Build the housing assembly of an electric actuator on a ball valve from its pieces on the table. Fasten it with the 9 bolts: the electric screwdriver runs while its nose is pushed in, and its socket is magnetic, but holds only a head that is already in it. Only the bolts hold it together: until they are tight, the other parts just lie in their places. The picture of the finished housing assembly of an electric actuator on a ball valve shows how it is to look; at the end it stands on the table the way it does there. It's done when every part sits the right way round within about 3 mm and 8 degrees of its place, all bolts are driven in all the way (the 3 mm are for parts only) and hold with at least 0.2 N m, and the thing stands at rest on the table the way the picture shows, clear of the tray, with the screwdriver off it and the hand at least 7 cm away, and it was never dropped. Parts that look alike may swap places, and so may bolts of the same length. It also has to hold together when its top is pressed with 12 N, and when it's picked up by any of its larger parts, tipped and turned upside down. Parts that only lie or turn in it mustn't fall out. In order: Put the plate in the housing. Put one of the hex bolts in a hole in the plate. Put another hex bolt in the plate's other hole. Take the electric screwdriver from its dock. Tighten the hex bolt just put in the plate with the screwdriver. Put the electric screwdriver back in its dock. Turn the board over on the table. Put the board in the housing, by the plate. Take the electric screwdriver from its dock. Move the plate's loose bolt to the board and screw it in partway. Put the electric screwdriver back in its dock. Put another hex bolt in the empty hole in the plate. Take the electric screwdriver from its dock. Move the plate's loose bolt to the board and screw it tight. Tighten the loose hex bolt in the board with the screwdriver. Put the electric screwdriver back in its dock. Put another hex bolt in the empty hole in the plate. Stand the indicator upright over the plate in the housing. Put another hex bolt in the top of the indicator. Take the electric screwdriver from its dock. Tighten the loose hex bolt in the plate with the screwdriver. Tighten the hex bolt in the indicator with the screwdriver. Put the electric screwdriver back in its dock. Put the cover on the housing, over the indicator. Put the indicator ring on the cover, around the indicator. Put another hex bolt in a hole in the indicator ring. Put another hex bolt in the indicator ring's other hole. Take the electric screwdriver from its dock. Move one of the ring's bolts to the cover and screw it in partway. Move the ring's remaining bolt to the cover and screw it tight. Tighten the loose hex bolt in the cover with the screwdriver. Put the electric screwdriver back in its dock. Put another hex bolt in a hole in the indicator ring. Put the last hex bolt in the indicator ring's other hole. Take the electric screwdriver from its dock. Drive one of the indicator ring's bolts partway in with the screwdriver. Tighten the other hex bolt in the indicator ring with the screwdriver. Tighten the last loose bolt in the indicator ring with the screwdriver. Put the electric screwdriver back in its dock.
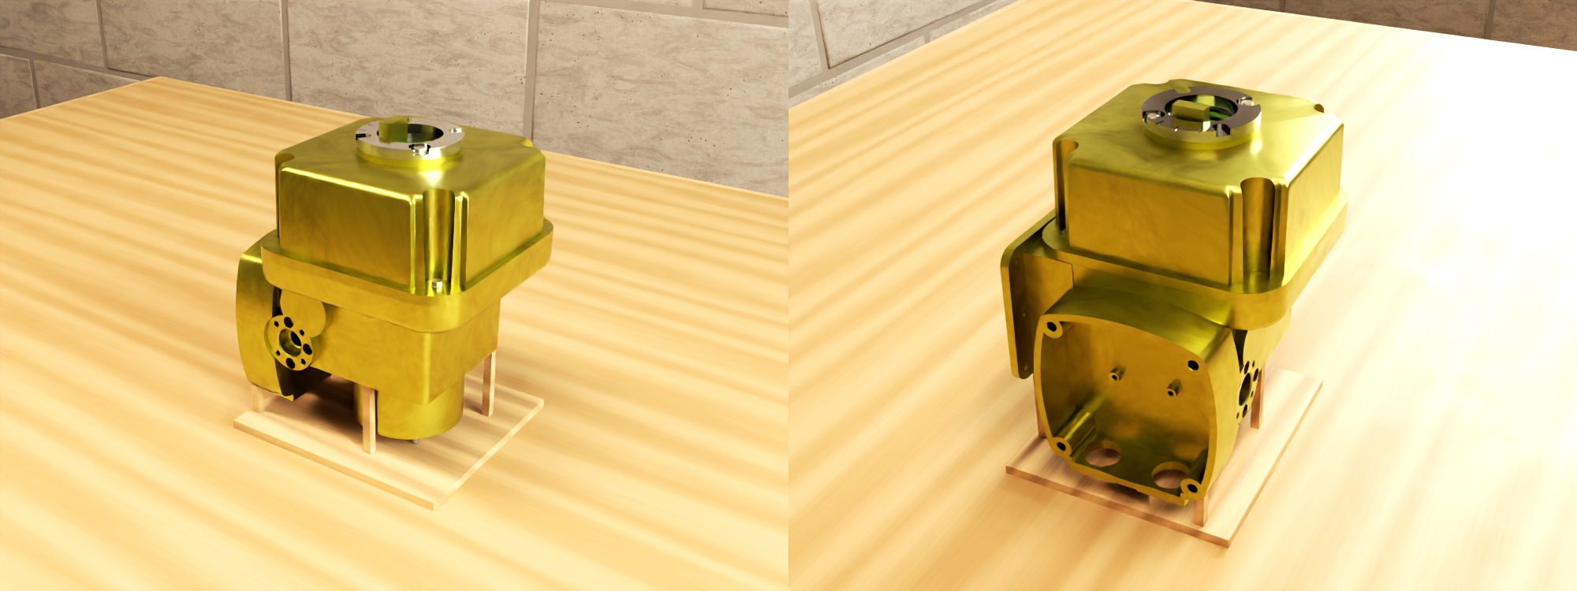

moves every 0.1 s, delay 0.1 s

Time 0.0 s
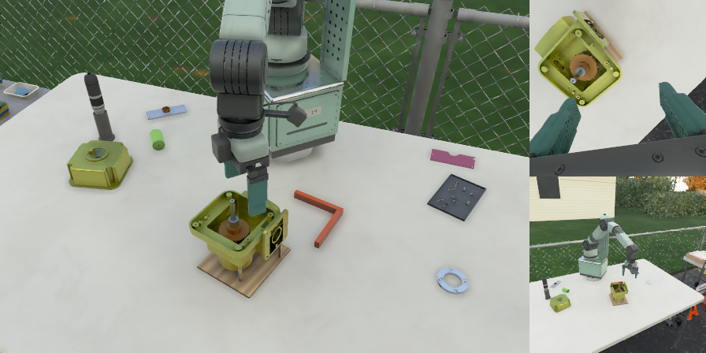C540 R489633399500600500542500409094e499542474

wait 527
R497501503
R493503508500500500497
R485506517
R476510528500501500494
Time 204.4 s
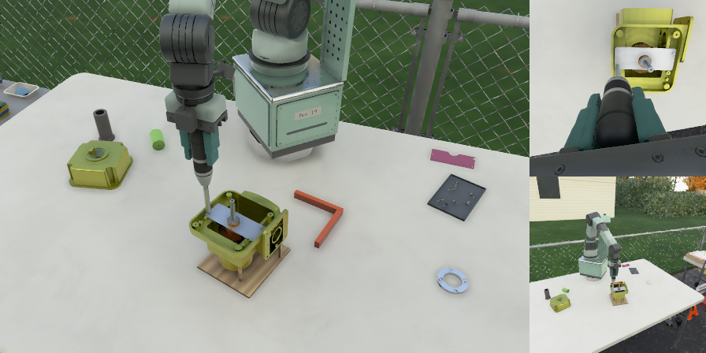C540 R469633424500600500592500460035e479532493

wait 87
R501500500
R501500501
hold
hold
hold
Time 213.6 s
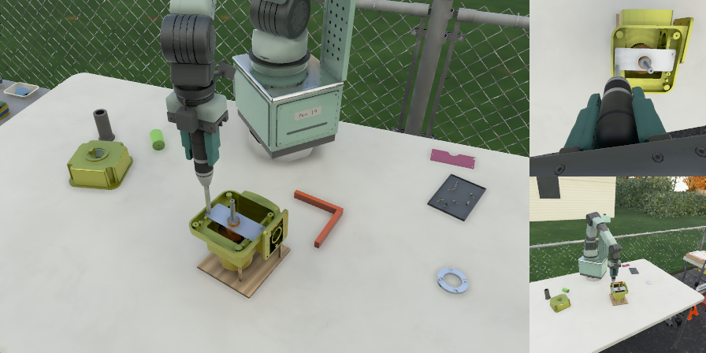C540 R469633424500600500592500460035e479532493

hold
hold
hold
hold
R501498501
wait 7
R499499500
R499499499
hold
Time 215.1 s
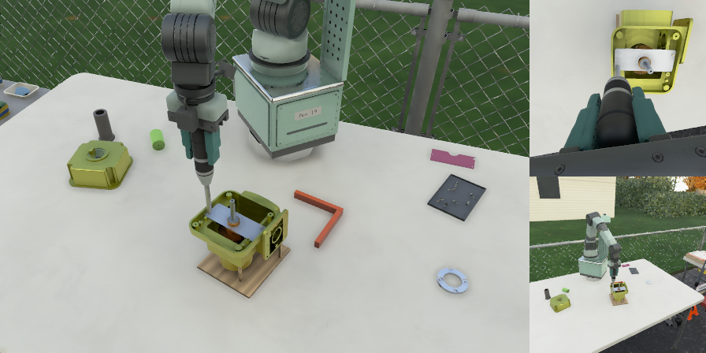C540 R469633425500600500592500460035e479532494

hold
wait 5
R500499501
hold
hold
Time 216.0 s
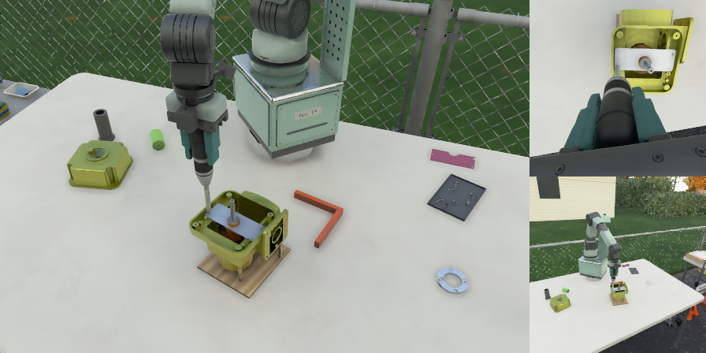C540 R469633425500600500592500460035e479532494

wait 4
R500500500
hold
R500500500
R500500500
hold
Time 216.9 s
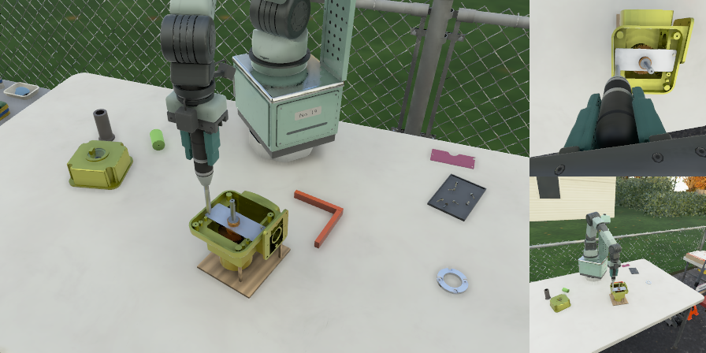C540 R469633425500600500592500460035e479532494

R500500500
R500500500
hold
R500500499500497500500
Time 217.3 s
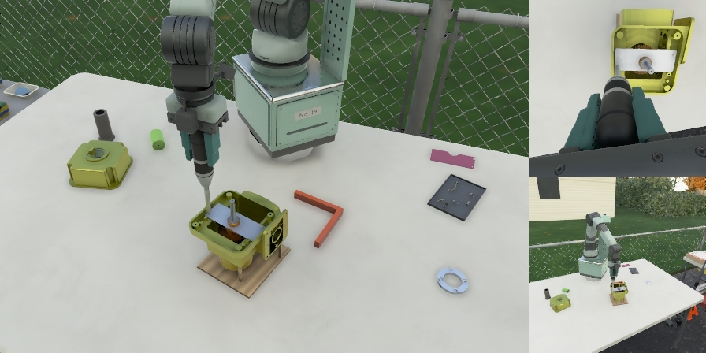C540 R469634425500600500592500460035e479532493

R500500497500491500500
R499500497500486500500
R500500499500484500500
R501500500500485500500
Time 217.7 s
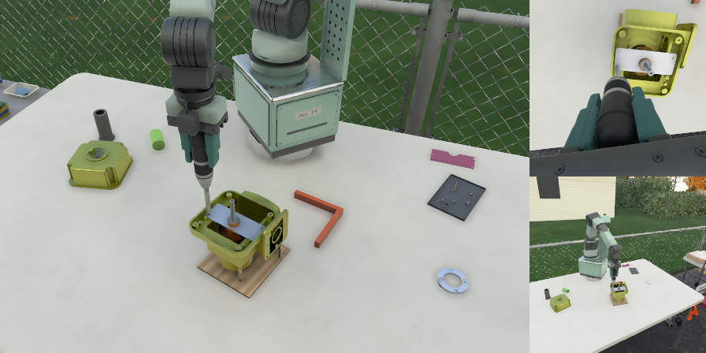C540 R469634424500600500596500471035e478533493

R501500500499484500500
R500500501499484500500
R500500501500484500500
R500501500500485500500
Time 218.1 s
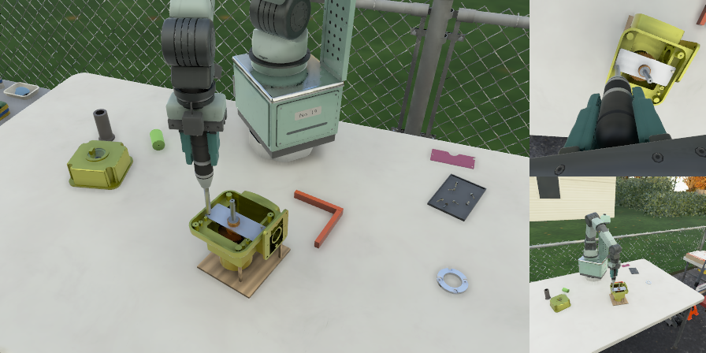C540 R469634424500600500600500494035e476533493

R499500500500485500500
R499500500500485500500
R499500500500484500500
R499500499500484500500
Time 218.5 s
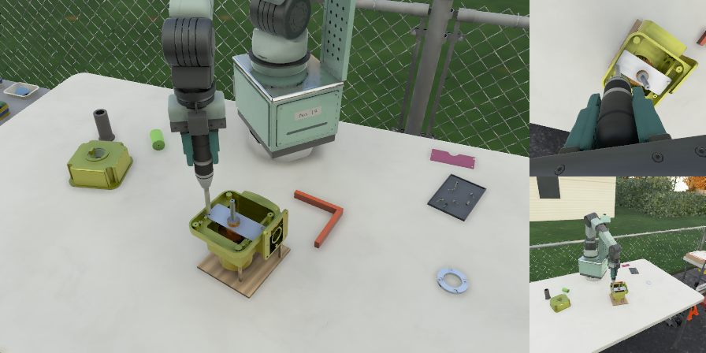C540 R469634424500600500599500516035e474534494

R500500499500484500500
R500499499500484501500
R501500499499484501500
R501500500499484500500
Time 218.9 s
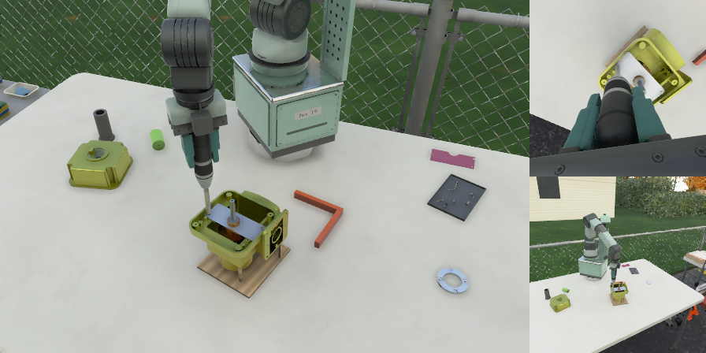C540 R469634424500600501592499539035e472535494

R500500500499484500500
R500500501500485500500
R500499500500485500500
R500499500500487500500
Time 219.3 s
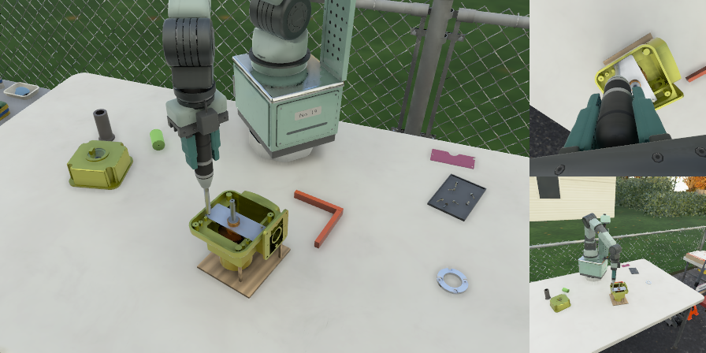C540 R469634424500600500581500559035e471535495

hold
hold
hold
hold
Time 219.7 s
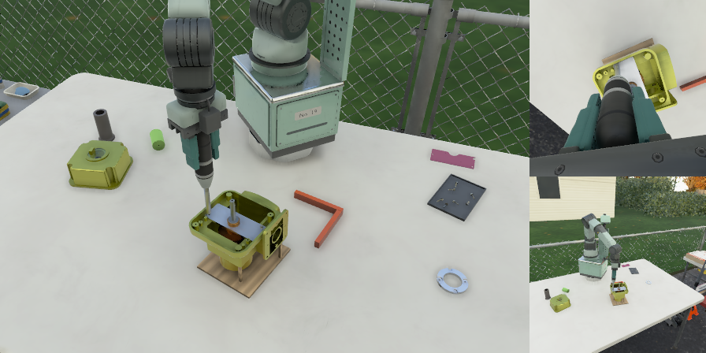C540 R469634424500600501574499568035e470536495

Re510496498
hold
hold
hold
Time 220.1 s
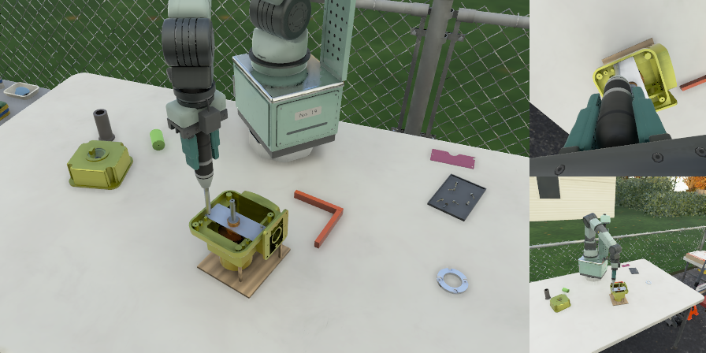C540 R469634424500600500574499567035e472535494

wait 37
R500500500
hold
R500501500
hold
hold
R500500500
hold
hold
hold
hold
hold
hold
hold
hold
R499500500
R498500501
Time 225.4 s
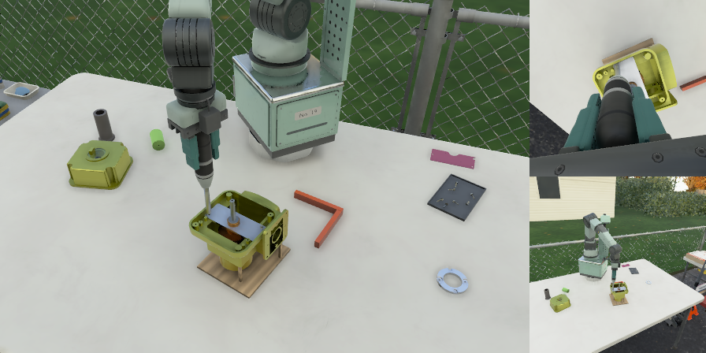C540 R469634424500600501574499567035e472535494

R497500500
R498500499
R499500497
R502500498
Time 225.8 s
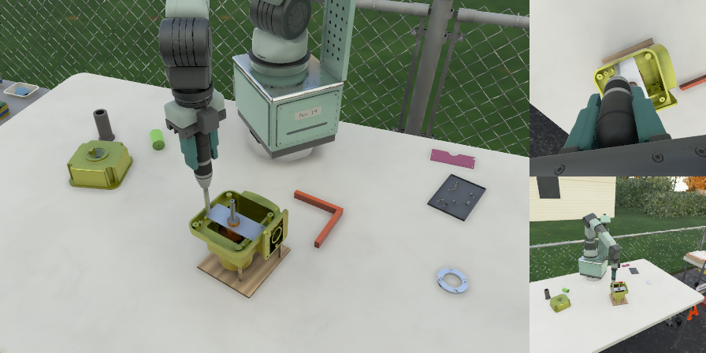C540 R468634424501600501574499567035e472535494

R503500499
R503500501
R501500502
R499500502
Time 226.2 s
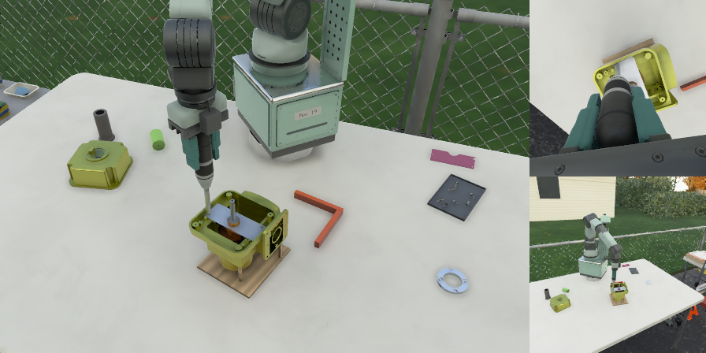C540 R469634424500600501574500567035e473535494

R498500502
R498500500500500500500
R498500499
R499500498
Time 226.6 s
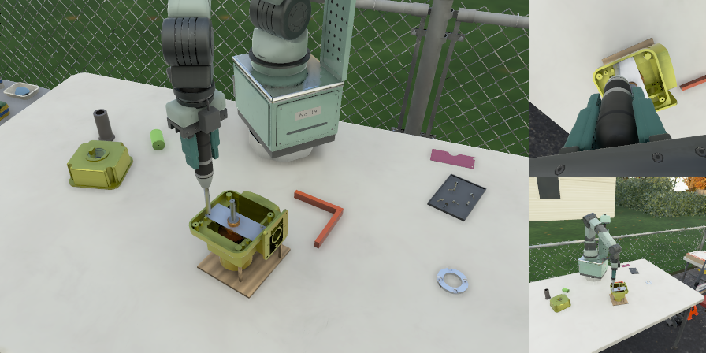C540 R469634424501600500574499567035e472534495

R500500498
R501500499
R502500500
R501500501
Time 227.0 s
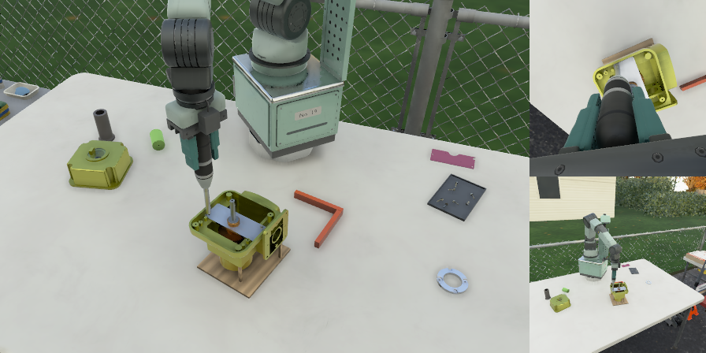C540 R469634424500600501574499567035e472535494

hold
R499499501
R498500500
hold
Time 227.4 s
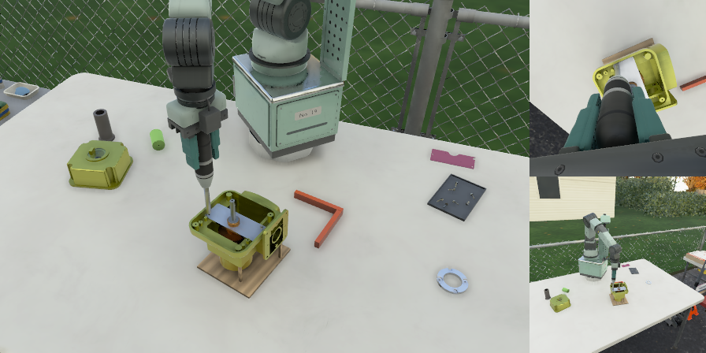C540 R469634424500600500574500567035e472534495

R499500498
hold
R501500499
hold
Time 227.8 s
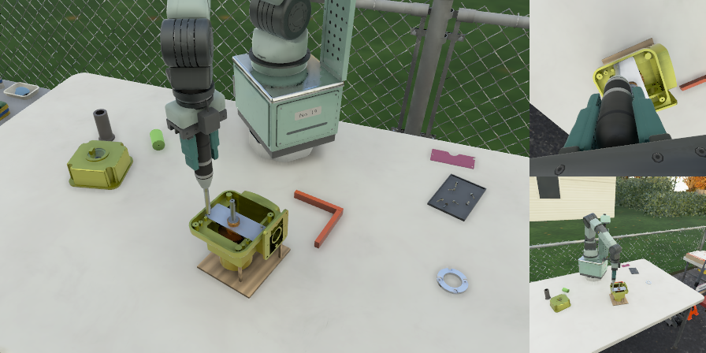C540 R469634424501600501574499567035e472535494

R501500500
R500500501
hold
hold
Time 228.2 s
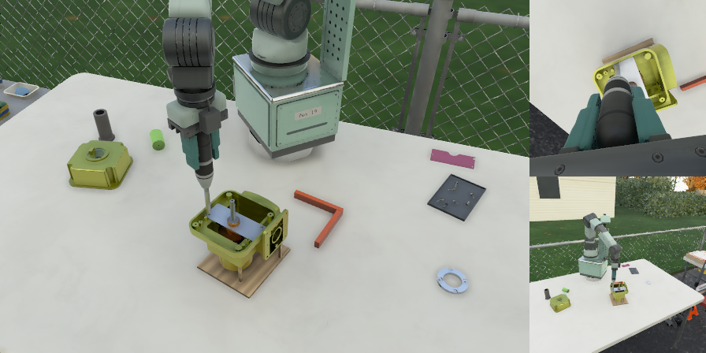C540 R469634424500600500574500567035e472535494

R499500499
hold
hold
hold
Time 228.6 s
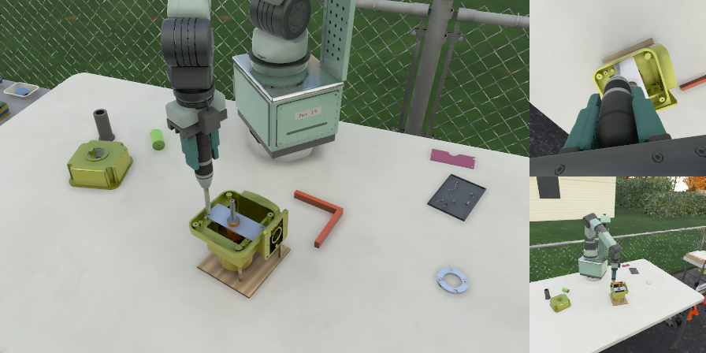C540 R469634424501600501574499567035e472535494

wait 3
Re510496498
hold
R500500501
R499500502
R498500501
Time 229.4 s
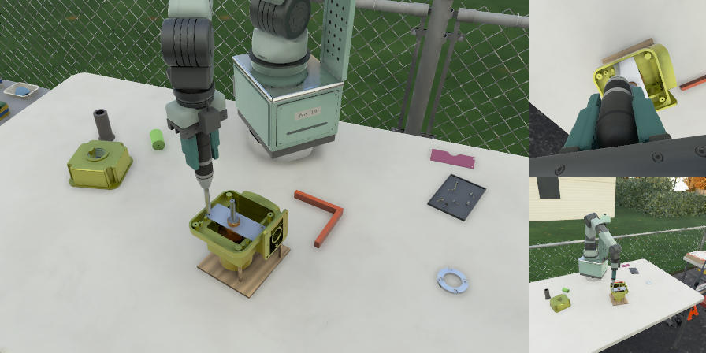C540 R469634424501600500574499567035e474534494

R497500499
R498500497
R500500496
R503500497
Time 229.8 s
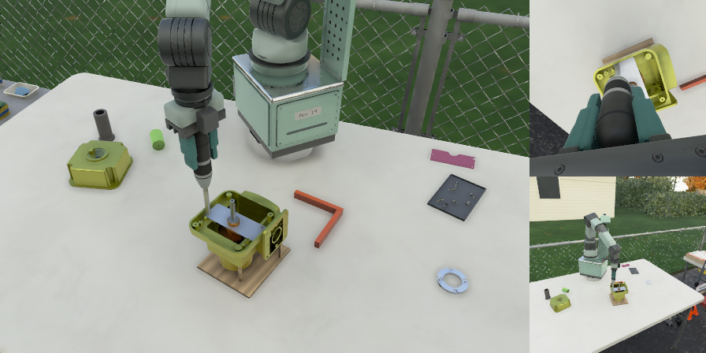C540 R468634424501600501574499567035e474534494

R504500500
R502500502
R500500503
R498500503
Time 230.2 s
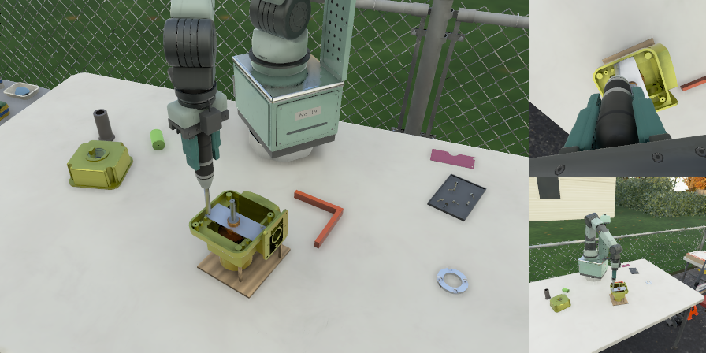C540 R469634424499600501574500567035e475534493

R497500501
R497500499
R498500497
R500500497
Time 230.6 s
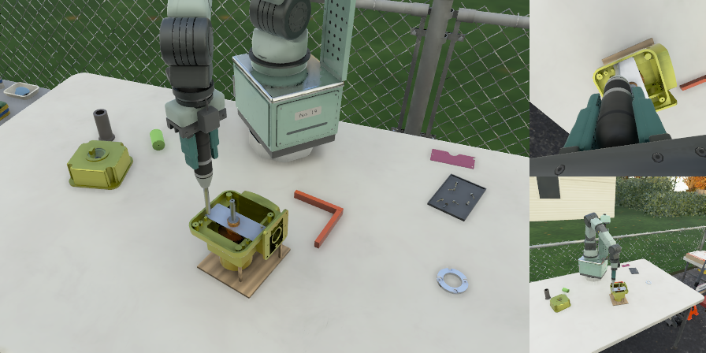C540 R468634424501600500574499567035e474534494

R502500498
R502500499
R502500501
R501500502
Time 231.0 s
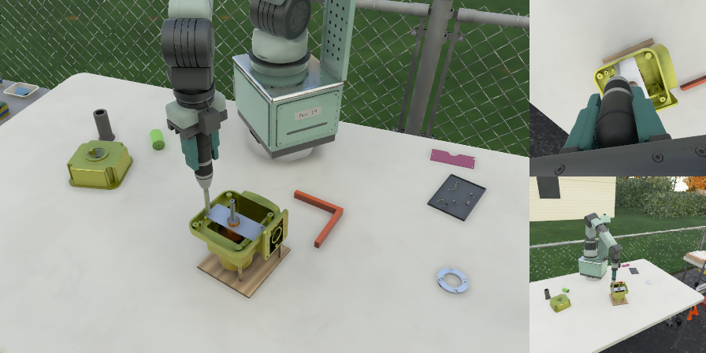C540 R469634423500600501574499567035e475534493

R499500502
R498500501
R497500500
R498500498
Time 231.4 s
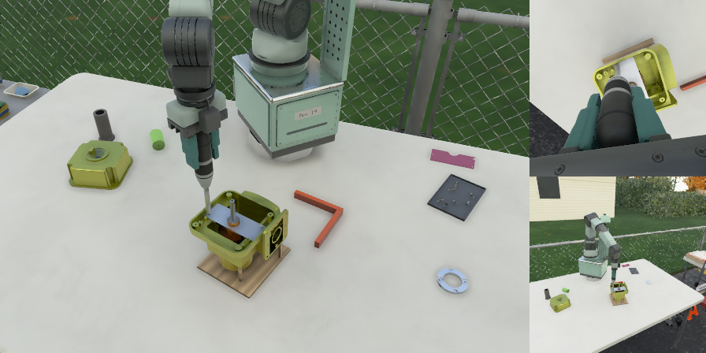C540 R469634424501600500574500567035e474534494

R499500497
R501500498
R502500499
R502500500
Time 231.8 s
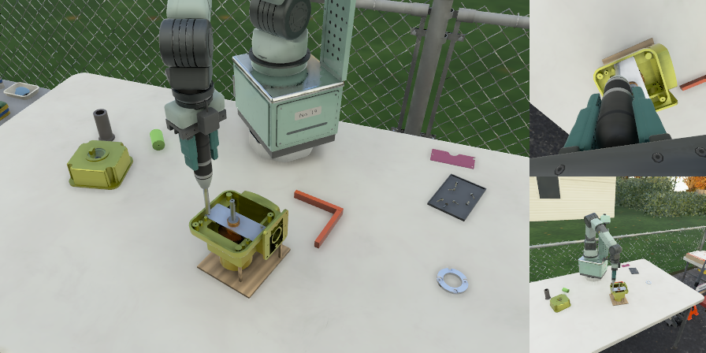C540 R469634423501600501574499567035e474534493

R501500501
R500500502
R499500502
R498500500
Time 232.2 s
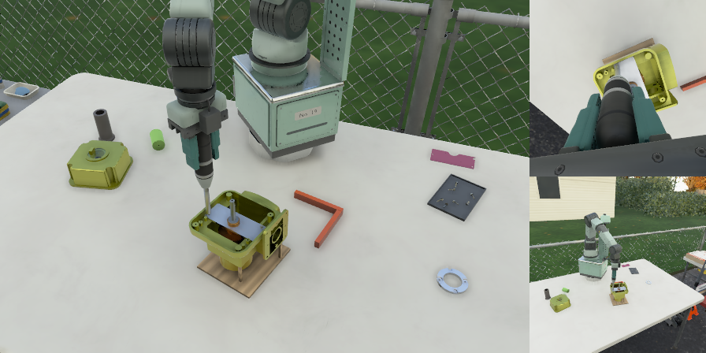C540 R469634424500600500574500567035e475534494

R498500499
R499500498
hold
R501500499
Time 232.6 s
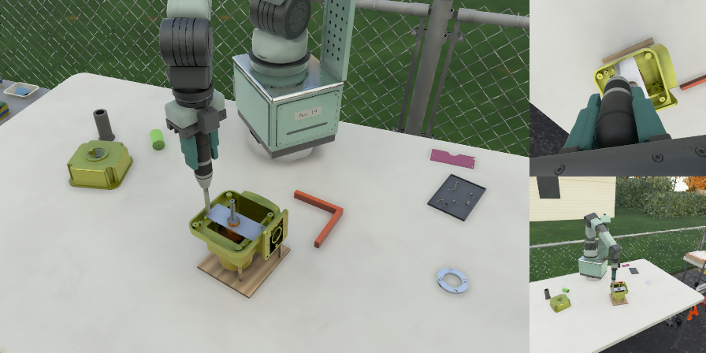C540 R469634424501600500574499567035e474534494

R501500500
hold
hold
R499500500
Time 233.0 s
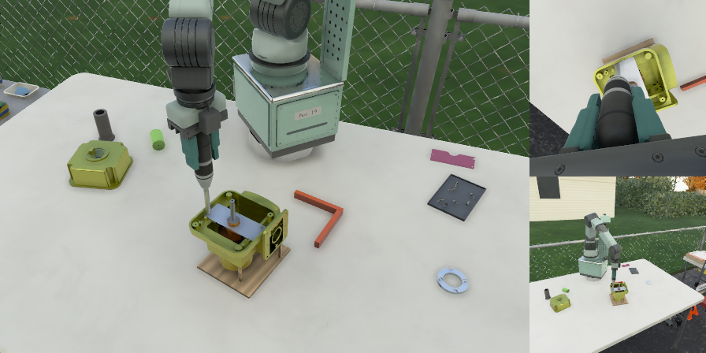C540 R469634424500600501574499567035e475534493

hold
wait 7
R500501500
R500502500
R500503500
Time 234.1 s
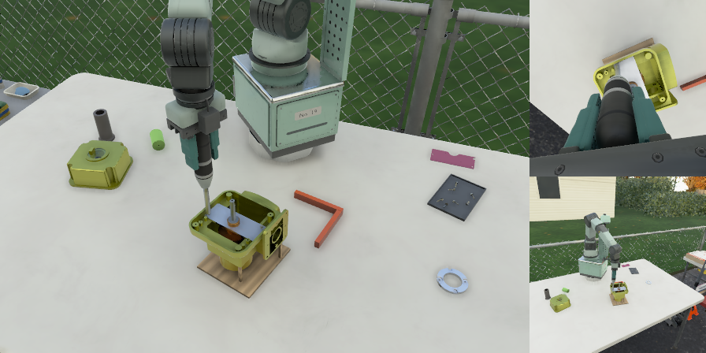C540 R469634424500600500574499567035e474534494

hold
hold
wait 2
R500503500
hold
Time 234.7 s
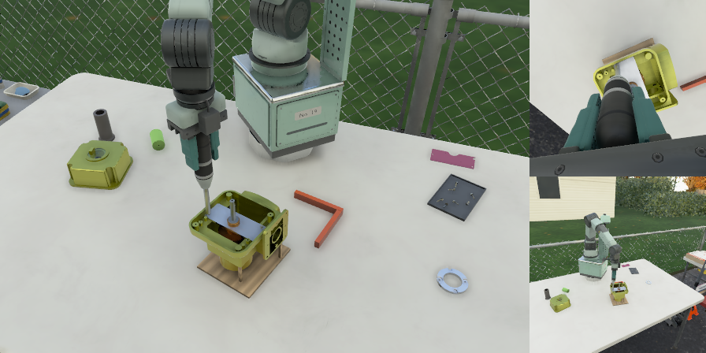C540 R469634424500600500574499567035e474534494

hold
hold
hold
hold
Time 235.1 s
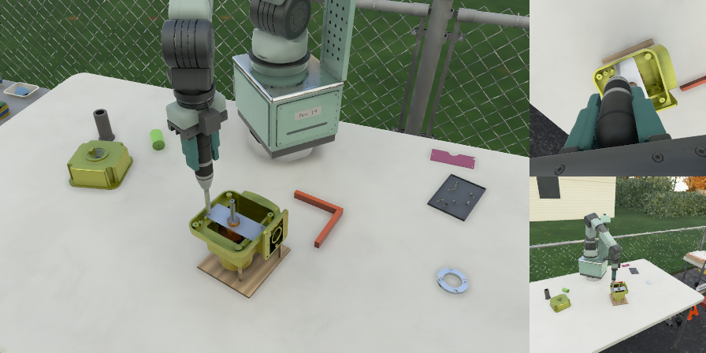C540 R469635424500600501574499567035e474534493

R499503500
hold
hold
hold
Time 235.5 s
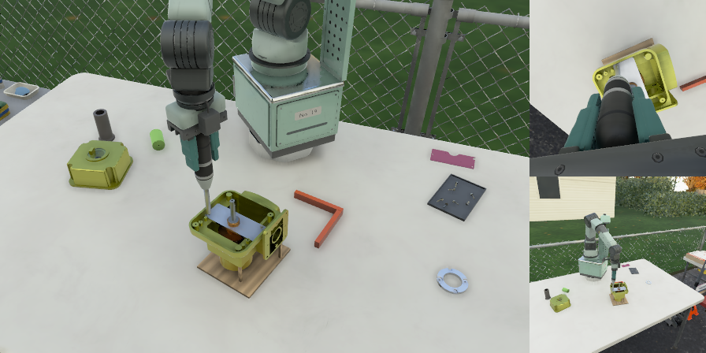C540 R469635424501600501574499567035e474534493

hold
hold
hold
hold
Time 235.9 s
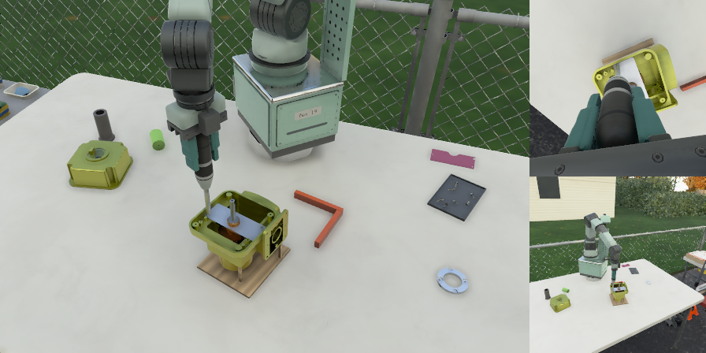C540 R469635424501600501574499567035e474534493

hold
hold
hold
Re505499498
R500503499
